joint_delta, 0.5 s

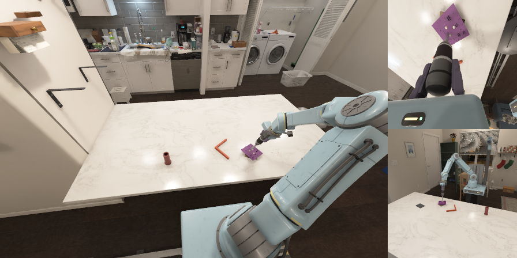R joints 67 40 38 109 -40 34 -113, 477 -306 978, 24 1 -97, -97 -3 -24, 38. Torso joints 579. Base. Camera 21 175 1570, 71 -8 -70, -12 -99 0

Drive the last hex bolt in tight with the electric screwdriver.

R384511457379455737460490
